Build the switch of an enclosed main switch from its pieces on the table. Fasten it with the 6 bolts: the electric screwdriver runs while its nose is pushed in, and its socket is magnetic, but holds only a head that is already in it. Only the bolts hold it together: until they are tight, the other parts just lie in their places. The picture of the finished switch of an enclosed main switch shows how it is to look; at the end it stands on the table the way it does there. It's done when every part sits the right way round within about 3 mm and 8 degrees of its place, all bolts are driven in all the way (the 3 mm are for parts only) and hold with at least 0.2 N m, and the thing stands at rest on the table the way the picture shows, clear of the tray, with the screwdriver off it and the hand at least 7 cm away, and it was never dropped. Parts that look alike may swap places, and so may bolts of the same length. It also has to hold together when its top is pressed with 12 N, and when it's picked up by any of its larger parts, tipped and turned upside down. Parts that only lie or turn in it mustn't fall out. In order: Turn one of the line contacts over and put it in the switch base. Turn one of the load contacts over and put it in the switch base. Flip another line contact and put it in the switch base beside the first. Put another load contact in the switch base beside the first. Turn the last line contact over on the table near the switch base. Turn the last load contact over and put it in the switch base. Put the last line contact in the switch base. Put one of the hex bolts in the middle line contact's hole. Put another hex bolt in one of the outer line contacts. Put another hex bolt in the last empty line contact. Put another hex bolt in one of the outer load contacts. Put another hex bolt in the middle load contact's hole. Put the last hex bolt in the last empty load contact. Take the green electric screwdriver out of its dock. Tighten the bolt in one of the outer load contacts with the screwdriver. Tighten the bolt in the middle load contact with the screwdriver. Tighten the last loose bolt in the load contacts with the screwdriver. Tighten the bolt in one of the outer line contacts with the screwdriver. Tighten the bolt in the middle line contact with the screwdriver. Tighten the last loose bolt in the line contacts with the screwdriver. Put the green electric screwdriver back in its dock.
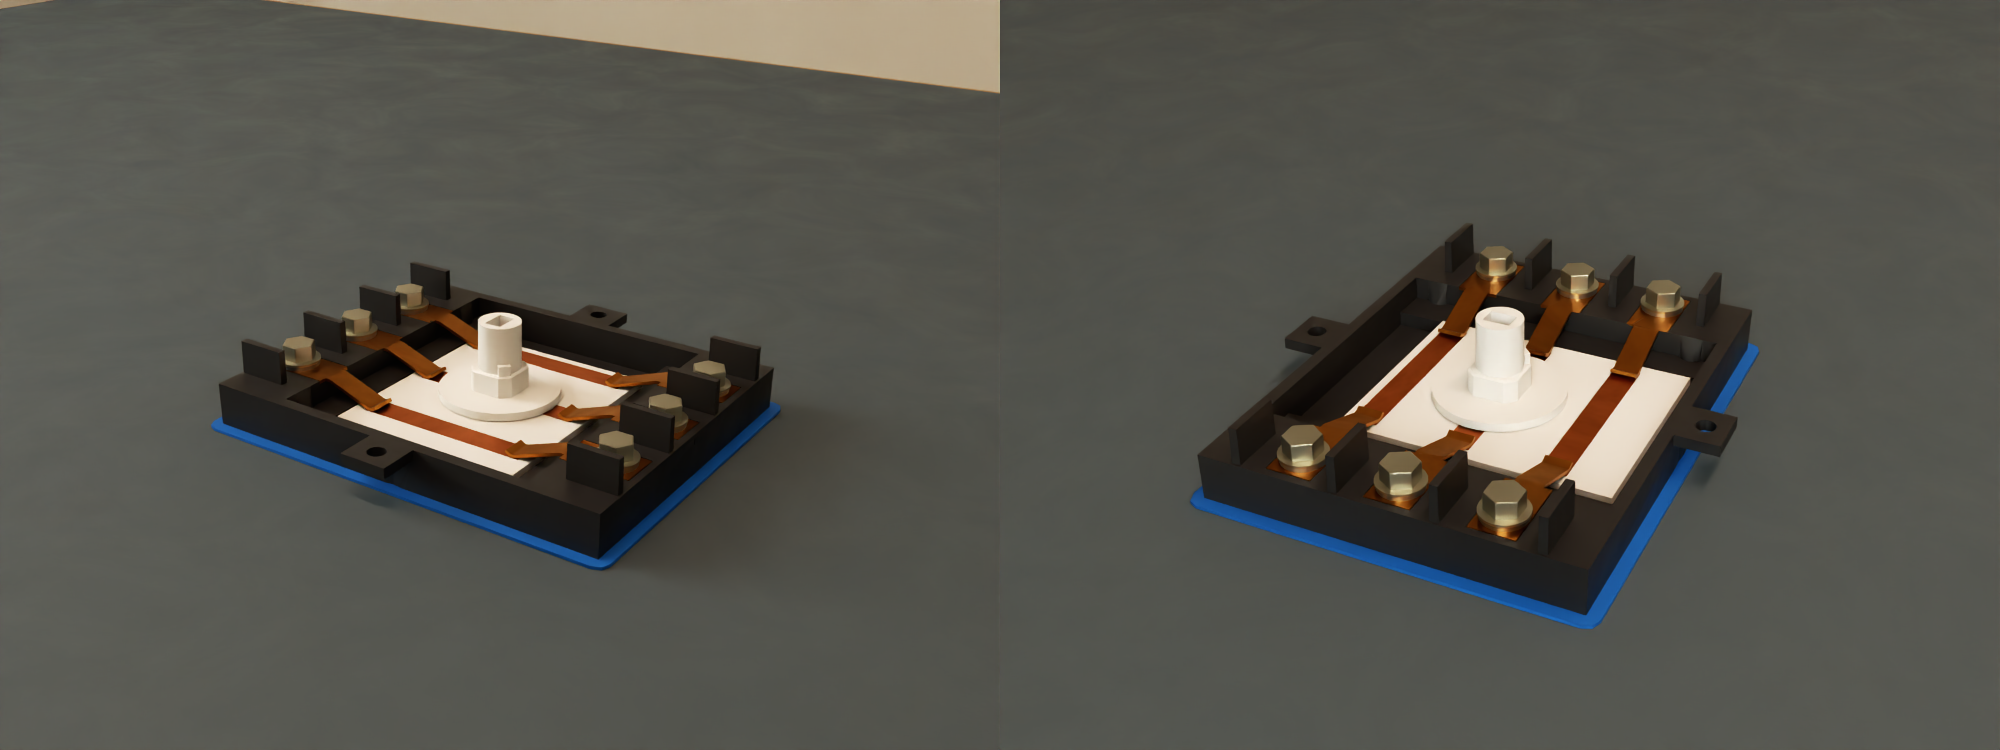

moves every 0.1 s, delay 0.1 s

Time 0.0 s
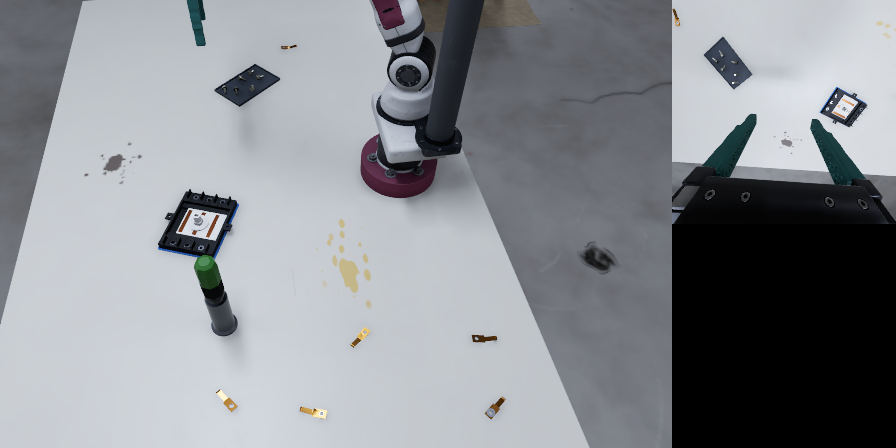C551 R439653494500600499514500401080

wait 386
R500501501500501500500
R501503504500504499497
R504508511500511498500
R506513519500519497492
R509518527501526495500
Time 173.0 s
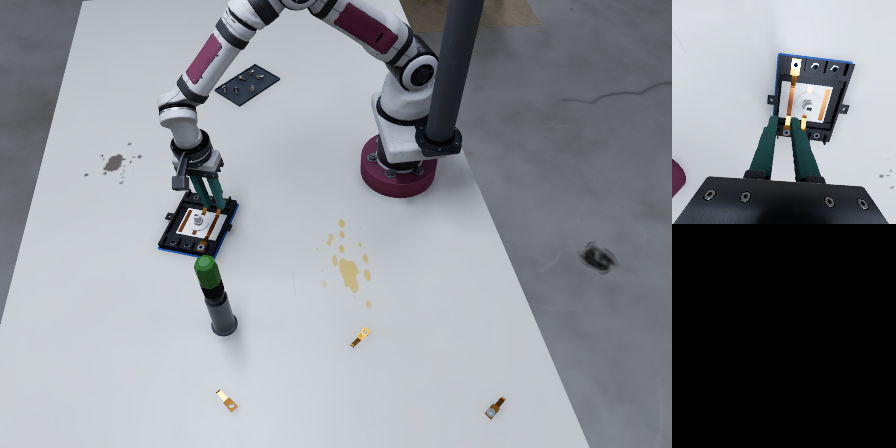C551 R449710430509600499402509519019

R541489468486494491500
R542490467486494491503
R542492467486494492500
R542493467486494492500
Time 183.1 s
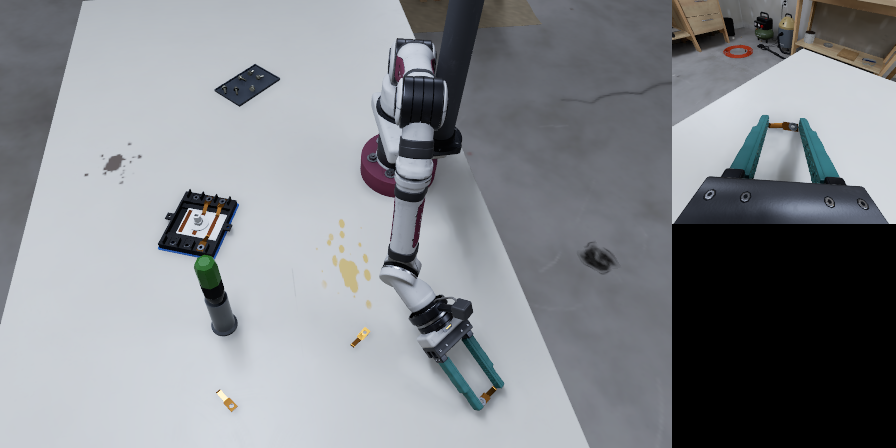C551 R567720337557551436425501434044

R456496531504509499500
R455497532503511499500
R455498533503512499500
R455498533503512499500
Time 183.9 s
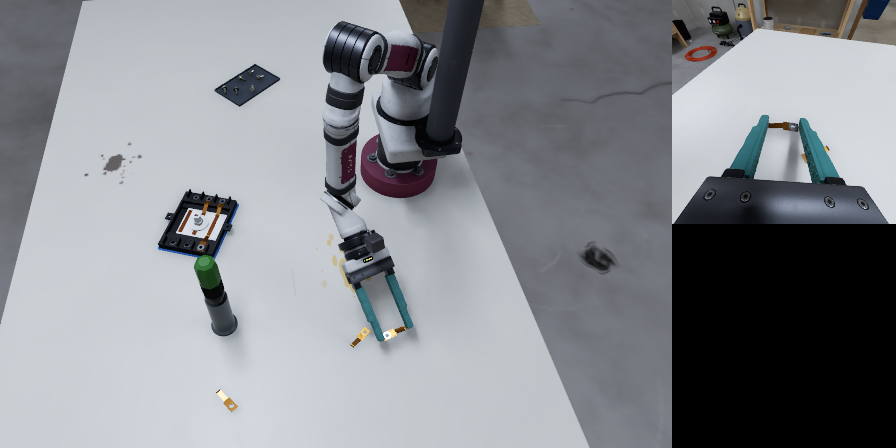C551 R530717364536555425408509462044

R455501532501516500500
R455502532501517500500
R454502531501518500500
R454502531500518501500
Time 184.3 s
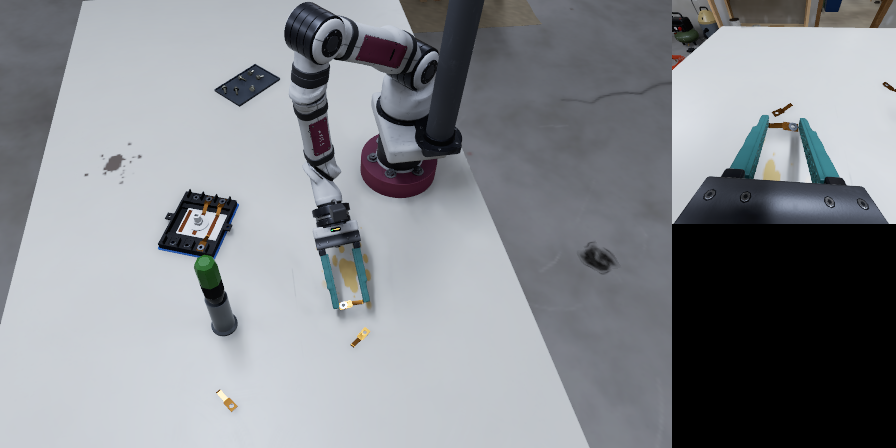C551 R511717379519555419402510484044

R454503532500518502500
R454503533499518502500
R454503532499517503500
R454504532499516504500
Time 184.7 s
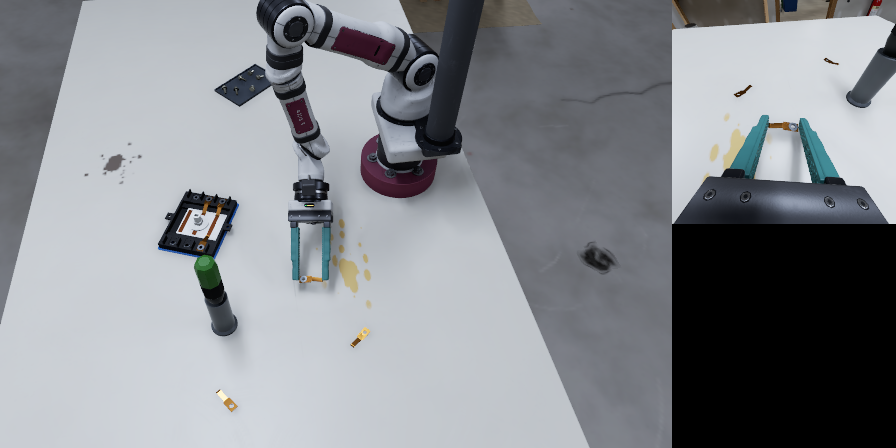C551 R489718394495554416401509512044

R455506531499516505500
R457507530499515505500
R464507525499512505500
R476509518500508504500
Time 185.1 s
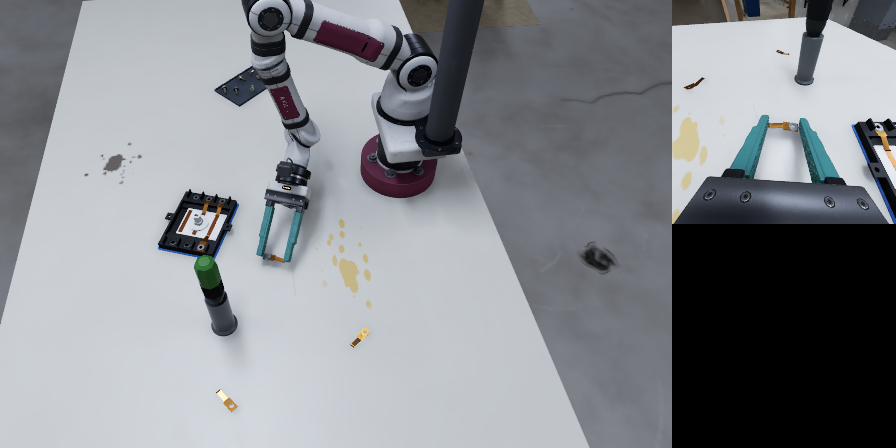C551 R471720407474551418405503532044

R487510510501505502500
R494509504
R498506501
R500503500
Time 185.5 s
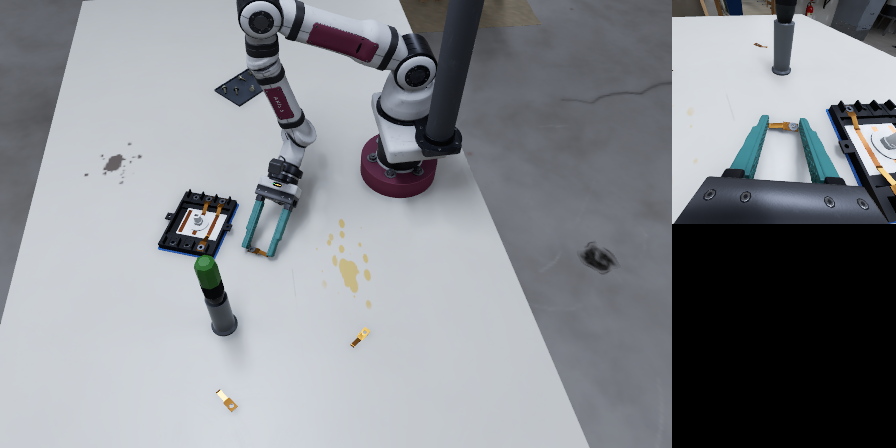C551 R466723411468550420407501538044

hold
hold
R500500500500500501514
R500500500500500501512
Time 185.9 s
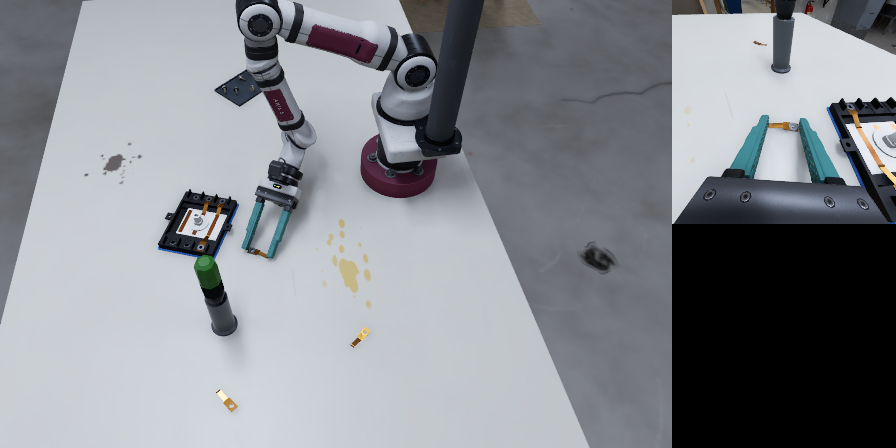C551 R466724411468551420407500538044

hold
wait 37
R500499500
R499498500
R500494499499499499500
